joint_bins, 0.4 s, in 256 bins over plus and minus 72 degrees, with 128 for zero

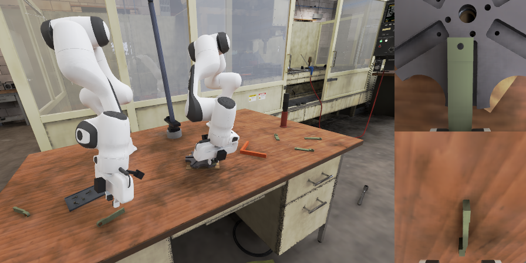R joints -22 23 12 136 -51 22 -73, 561 -430 65, 9 -24 -97, 94 34 0, 34. L joints 57 38 -22 108 34 50 13, 519 -12 56, -25 -8 -96, -2 100 -7, 17. Camera 1143 -393 473, -84 42 -35, 47 88 -6

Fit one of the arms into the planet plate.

128 129 127 128 127 128 129 109 128 128 128 128 128 128 128 1
